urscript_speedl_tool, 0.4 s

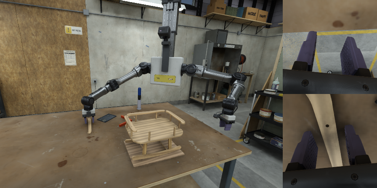R -412 501 998, 0 100 0, 93 0 36, 45. L 610 453 862, 0 100 -1, -11 1 99, 40. Base. Camera 519, 1 25 97, 100 -3 0

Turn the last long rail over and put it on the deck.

speedl(in_tool([-0.002, -0.001, 0.011, 0.00, 0.00, 0.00]), a=5) # right
rq_move(134) # right
speedl(in_tool([0.000, 0.000, 0.000, 0.00, 0.00, 0.00]), a=5) # left
rq_move(147) # left
set_base([0.000, 0.000, 0.000])
